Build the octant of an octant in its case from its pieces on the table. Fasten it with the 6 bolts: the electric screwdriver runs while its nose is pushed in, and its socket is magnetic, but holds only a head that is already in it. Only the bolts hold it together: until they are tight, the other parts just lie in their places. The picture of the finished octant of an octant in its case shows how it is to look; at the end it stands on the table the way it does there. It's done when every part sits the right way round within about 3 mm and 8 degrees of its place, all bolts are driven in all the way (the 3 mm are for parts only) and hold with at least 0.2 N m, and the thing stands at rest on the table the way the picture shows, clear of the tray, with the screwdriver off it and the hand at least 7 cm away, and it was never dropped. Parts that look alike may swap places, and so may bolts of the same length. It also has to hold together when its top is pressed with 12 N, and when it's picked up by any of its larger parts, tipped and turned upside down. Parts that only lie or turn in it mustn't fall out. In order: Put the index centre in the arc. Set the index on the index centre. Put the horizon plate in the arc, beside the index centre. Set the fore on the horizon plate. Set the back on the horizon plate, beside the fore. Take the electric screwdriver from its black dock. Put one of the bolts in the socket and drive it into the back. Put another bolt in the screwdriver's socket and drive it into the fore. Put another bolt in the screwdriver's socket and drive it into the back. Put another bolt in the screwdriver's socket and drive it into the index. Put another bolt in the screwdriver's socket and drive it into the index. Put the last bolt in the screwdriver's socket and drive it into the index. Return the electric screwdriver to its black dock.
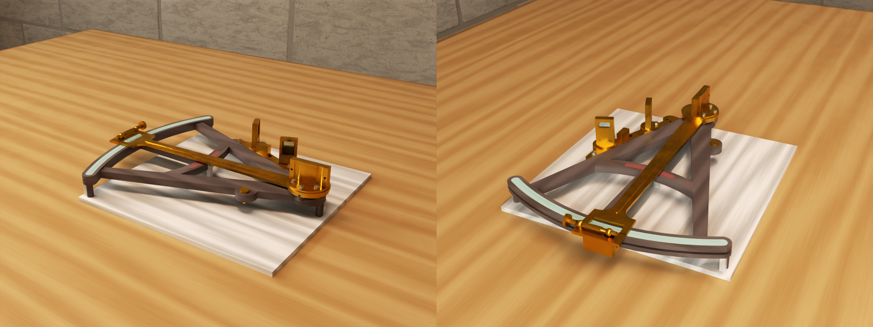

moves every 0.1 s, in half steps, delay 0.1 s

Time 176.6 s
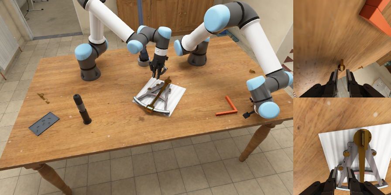C546 R497691478483597482580503440022 L646705428533565568444455570020

R403500471504520501500
R401500468504520501500
R401500468504520501500
R403500471504520501500
R403500473504518499500
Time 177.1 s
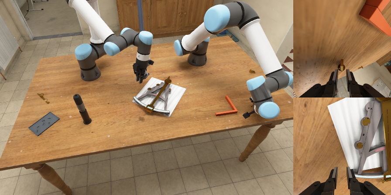C546 R473691471481598490569505427022 L646705428533565568444455570020

R401500472504518499500
R403502473504520501500
R402504477502520500500
R402504481502518498503
R402504481502518498500
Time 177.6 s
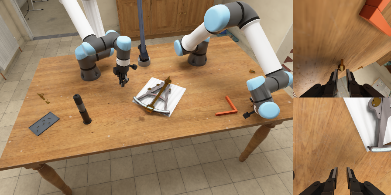C546 R443692463483599498553507415022 L646705428533565568444455570020

R400504480502520498497
R401504483502520498500
R399504484500518500500
R399502488500518500500
R398502490500520498500
